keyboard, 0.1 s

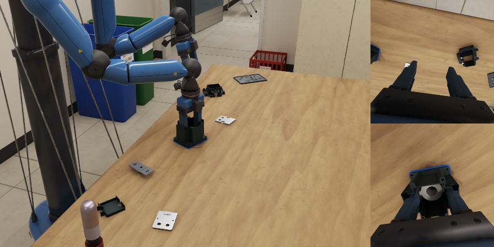R 10 678 1287, -1 100 0, 72 0 69, 59. L 22 563 1600, 25 96 -10, 39 0 92, 66. Base. Camera 737, -1 46 89, 100 2 0

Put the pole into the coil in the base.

R> r4
